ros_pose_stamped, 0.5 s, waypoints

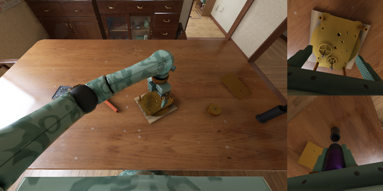R 394 -598 208, 0 0 -100, -93 36 0, 34. L 484 -65 75, 0 0 -100, -87 -50 0, 110. Base. Head 0 55. Camera 167 -1 533, 57 0 -82, 0 -100 0
right_pose: {position: {x: 0.3943, y: -0.5984, z: 0.2082}, orientation: {x: -0.567, y: 0.824, z: 0.001, w: 0.003}}
right_gripper: {position: 0.0336}
left_pose: {position: {x: 0.4839, y: -0.0651, z: 0.0752}, orientation: {x: -0.865, y: 0.502, z: 0.001, w: 0.002}}
left_gripper: {position: 0.1100}
base: {forward: 0.0000, left: 0.0000, turn_left: 0.000}
head: {pan: -0.001, tilt: 0.960}

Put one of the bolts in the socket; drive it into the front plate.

right_pose: {position: {x: 0.3945, y: -0.5986, z: 0.2605}, orientation: {x: -0.566, y: 0.824, z: 0.002, w: 0.002}}
right_gripper: {position: 0.0000}
left_pose: {position: {x: 0.4837, y: -0.0651, z: 0.0753}, orientation: {x: -0.865, y: 0.501, z: 0.001, w: 0.002}}
